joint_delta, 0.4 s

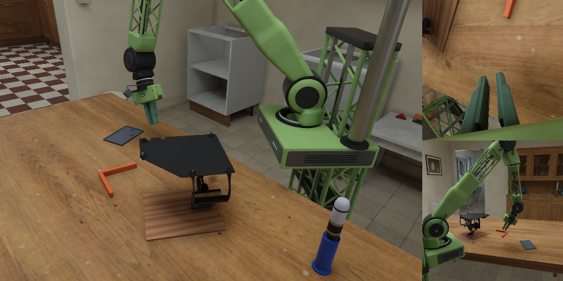R joints 11 39 130 40 36 75, 598 -15 125, -21 43 -88, 78 -47 -41, 13. Torso joints 651. Base. Camera 520 1033 643, -11 -87 -48, -99 10 5

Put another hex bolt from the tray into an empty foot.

R505528453367424746500
